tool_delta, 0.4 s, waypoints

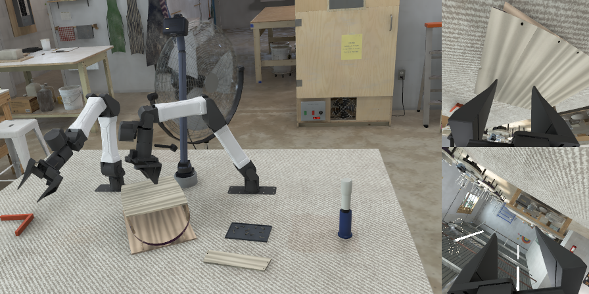R -713 651 1329, -41 34 -85, 74 66 -9, 75. L -316 700 1478, -20 97 -17, 53 -4 -85, 68. Camera 852, -3 37 93, 100 8 0

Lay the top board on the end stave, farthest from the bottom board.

R500500500500500500500 L478588513483498439500
